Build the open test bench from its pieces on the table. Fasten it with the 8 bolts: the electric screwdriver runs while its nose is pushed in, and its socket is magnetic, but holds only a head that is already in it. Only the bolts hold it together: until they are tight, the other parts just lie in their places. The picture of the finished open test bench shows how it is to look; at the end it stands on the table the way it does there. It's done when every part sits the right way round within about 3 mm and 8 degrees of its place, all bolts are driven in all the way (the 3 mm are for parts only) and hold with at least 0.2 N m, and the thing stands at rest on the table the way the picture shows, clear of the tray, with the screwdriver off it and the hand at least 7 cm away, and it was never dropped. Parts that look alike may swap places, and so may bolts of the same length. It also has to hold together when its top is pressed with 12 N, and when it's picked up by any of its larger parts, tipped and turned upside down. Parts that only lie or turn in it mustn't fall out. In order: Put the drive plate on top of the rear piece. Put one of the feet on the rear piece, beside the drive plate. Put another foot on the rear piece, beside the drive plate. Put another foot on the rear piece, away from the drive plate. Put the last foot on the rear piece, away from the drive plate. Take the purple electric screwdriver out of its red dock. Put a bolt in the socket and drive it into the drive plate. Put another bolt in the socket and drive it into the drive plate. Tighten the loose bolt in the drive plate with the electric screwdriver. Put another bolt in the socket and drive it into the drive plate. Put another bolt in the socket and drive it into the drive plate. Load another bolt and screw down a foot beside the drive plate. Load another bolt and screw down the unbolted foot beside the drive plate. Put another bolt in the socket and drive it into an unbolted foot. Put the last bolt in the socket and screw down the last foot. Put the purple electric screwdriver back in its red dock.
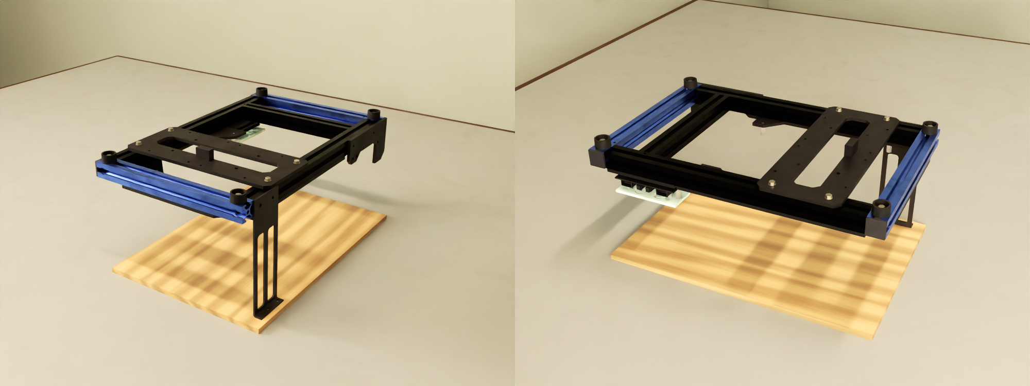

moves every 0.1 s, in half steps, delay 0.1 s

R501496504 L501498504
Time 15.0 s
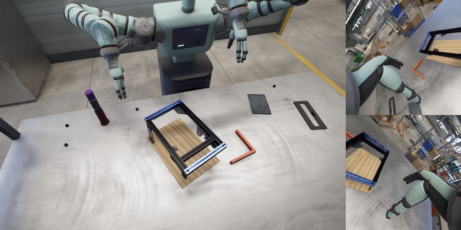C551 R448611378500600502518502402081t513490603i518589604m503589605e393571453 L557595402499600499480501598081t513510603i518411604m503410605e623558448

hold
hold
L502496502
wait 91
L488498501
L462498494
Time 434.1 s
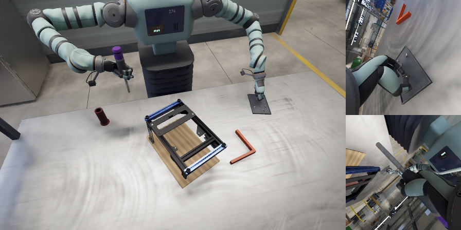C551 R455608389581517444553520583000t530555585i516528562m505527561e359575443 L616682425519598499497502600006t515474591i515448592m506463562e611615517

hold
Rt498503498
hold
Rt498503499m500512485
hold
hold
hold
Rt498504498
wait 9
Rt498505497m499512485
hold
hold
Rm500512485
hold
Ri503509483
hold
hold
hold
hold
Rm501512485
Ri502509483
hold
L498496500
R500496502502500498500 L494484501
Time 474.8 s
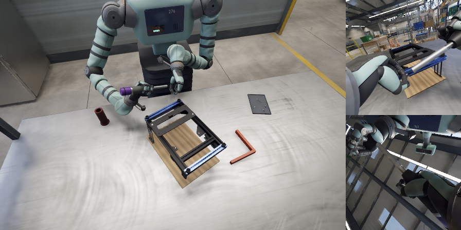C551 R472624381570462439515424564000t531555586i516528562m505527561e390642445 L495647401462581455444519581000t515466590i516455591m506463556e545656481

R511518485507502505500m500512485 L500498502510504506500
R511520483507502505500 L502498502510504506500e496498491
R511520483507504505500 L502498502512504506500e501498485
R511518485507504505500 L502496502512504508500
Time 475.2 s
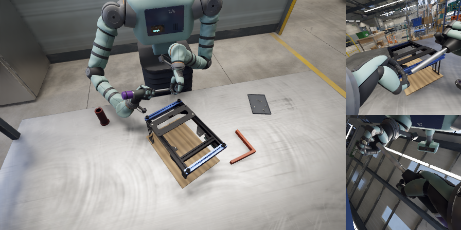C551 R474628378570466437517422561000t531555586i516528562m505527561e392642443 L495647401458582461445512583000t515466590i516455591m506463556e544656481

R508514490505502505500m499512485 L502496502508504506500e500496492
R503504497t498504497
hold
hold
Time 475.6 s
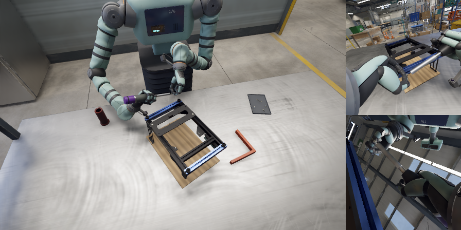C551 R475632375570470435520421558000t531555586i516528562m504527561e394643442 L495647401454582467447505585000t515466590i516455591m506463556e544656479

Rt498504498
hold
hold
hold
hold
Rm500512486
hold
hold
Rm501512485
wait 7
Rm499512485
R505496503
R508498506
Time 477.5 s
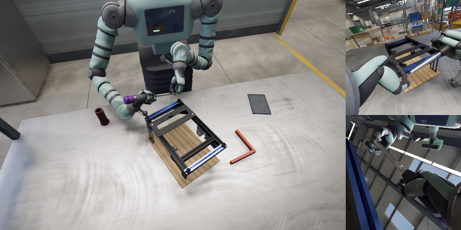C551 R475632375570470435520421558000t531555585i516528562m505527561e394643442 L495647401454582467447505585000t515466590i516455591m506463556e544656479

R510498506
R510496506i502510485
R507496505
R503498505
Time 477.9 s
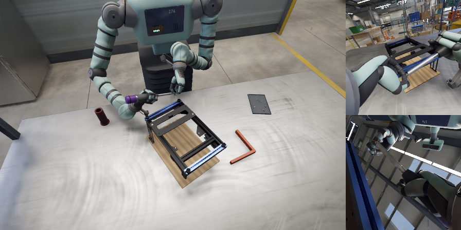C551 R477632376570470435520421558000t531555585i516528562m504527561e395643443 L495647401454582467447505585000t515466590i516455591m506463556e544656479

R503498505t498505498
hold
hold
Rm501512486
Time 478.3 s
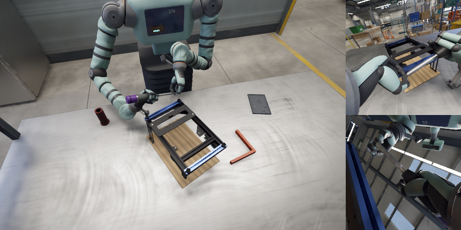C551 R477632376570470435520421558000t531555586i516528562m504527561e395644443 L495647402454582467447505585000t515466590i516455591m506463556e544656479

R503494503498498498500
R503492505488496494500
R503490505484494491500
R503490505482492492500
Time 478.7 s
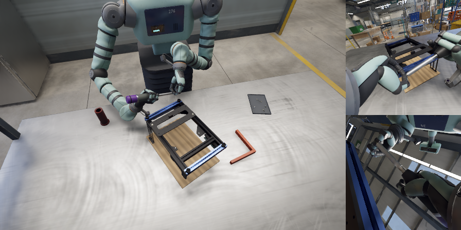C551 R477632376570464438516424563000t531555586i516529562m505527561e397644442 L495647402454582467447505585000t515466590i516455591m506463556e544656479

R503494503493496497500i502509484
R502500500512504508500
R500502498524510515500t498504497
R498504498529512518500m499512485
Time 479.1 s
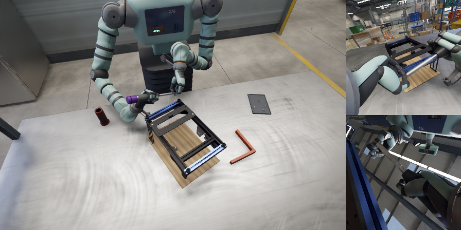C551 R477632376570465438516423562000t531555586i516529562m505527561e398644441 L495647401454582467447505585000t515466590i516455591m506463556e544656479

R500506500526510517500
R500506500523508513500
hold
R500496502500500502500
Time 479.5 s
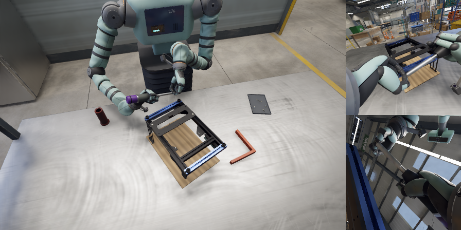C551 R477634376568482429527416547000t531555585i516529562m504527561e392643446 L495647402454582467447505585000t515466590i516455591m506463556e544656479

R503492503491496496500
R503490505484494491500
R503488505481494490500
R503488505479492490500
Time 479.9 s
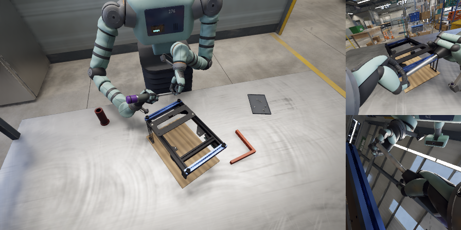C551 R477633376569474433522419554000t531555585i516529562m504527561e394644445 L495647401454582467447505585000t515466590i516455591m506463556e544656479

R504490507479492490500
R503488505481492490500
R501490504488494494500
R498494498502500502500t497503498
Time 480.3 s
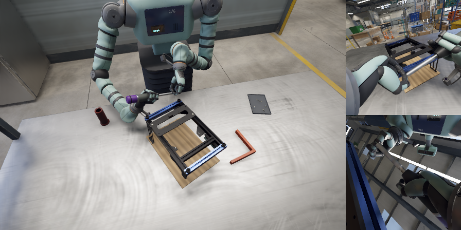C551 R477631377570459441513426566000t531555585i516529562m504527561e399644440 L495647401454582467447505585000t515466590i516455591m506463556e544656479

R495498495512506510500
R493498495517506513500
R493496495514506509500
R493496497m501512485
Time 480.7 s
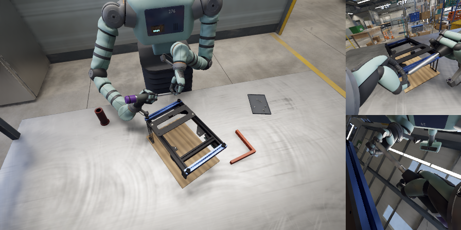C551 R476631375570468436519422559000t530555585i516529562m504527561e396643442 L495647402454582467447505585000t516466590i516455591m506463556e544656479

R492490502502500502500
R494482508 Lt499499500
R493474516
R501496504
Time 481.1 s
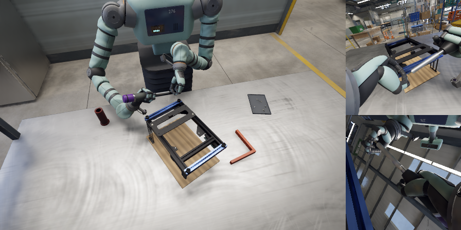C551 R474629376570470435520420557000t530555585i516529562m505527561e393643444 L495647401454582467447505585000t515465589i516456591m506463556e544656479

R505506497
Rt498503499
Rm500512485
Ri502509483
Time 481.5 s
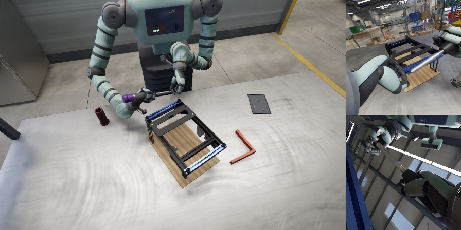C551 R474630375570470435520420557000t531555585i516529562m505527561e393643444 L495647401454582467447505585000t515465590i516456591m506463556e544656479

hold
hold
R500484510m499512486
R497468523
R495466526500500502500
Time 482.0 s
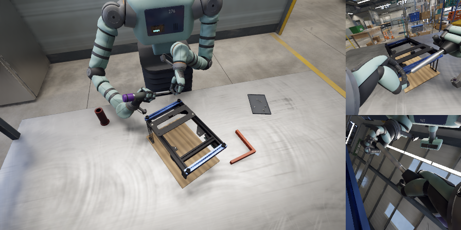C551 R474629376570470435520420557000t531555586i516528562m505527561e393643444 L495647401454582467447505585000t515465590i516456591m506463556e544656479

R497474521
R499484513
hold
hold
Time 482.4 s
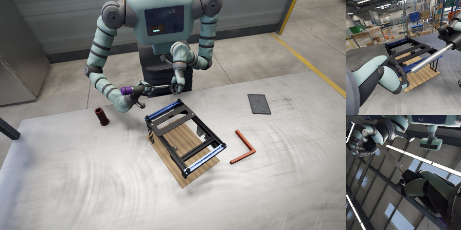C551 R473624380570471435520420557000t531555586i516528562m504527561e389642447 L495647402454582467447505585000t515465590i516456591m506463556e544656479

hold
hold
Rm501512486
Rt498504498
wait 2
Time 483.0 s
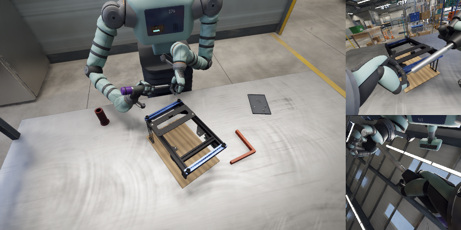C551 R473624380570470435520420557000t531555586i516528562m505527561e389642447 L495647402454582467447505585000t515465590i516456591m506463556e544656479

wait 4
Ri501509484
Rm499512485
hold
hold
Rt498504497
hold
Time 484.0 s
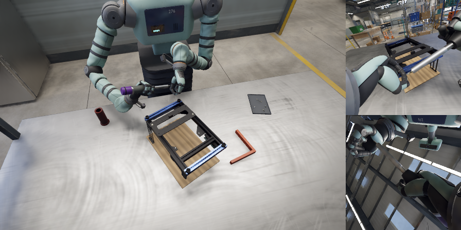C551 R473624380570470435520420557000t531555586i516528562m504527561e389642447 L495647401454582467447505585000t515465590i516456591m506463556e544656479

Ri502509484
hold
Rm501512486
hold
hold
hold
Rt498503499
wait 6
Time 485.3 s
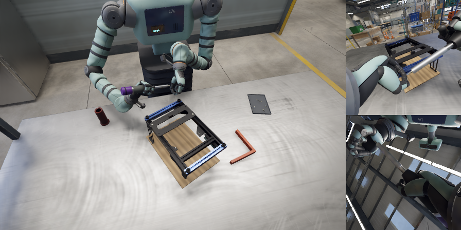C551 R473624380570470435520420557000t531555586i516528562m505527561e389642447 L495647401454582467447505585000t515465590i516456591m506463556e544656479

Rm499512486
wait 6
Rm501512485
hold
hold
hold
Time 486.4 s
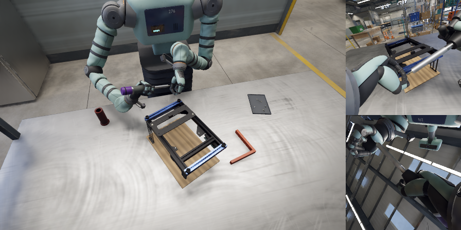C551 R473624380570470435520420557000t531555586i516528562m505527561e389642447 L495647401454582467447505585000t515465590i516456591m506463556e544656479

hold
hold
hold
Ri502509484
hold
Rt497504498
hold
hold
Rm499512486
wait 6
Rm501512486
Rt498504497
hold
hold
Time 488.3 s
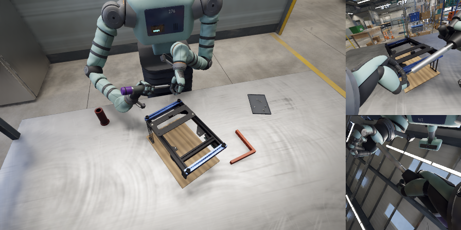C551 R473624380570470435520420557000t531555585i516528562m505527561e389642447 L495647401454582467447505585000t515465590i516456591m506463556e544656479

hold
hold
hold
Rt498503499
hold
hold
Rm499512485
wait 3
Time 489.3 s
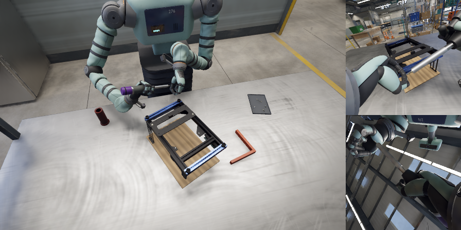C551 R473624380570470435520420557000t531555585i516528562m504527561e389642447 L495647401454582467447505585000t515465590i516456591m506463556e544656479

hold
hold
hold
Rm500512486
hold
hold
Rm501512485
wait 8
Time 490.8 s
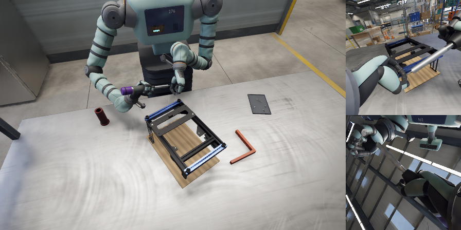C551 R473624380570470435520420557000t531555585i516528562m505527561e389642447 L495647401454582467447505585000t515465590i516456591m506463556e544656479

Rm500512486
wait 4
Rm499512485
hold
hold
hold
Rt498504498
hold
hold
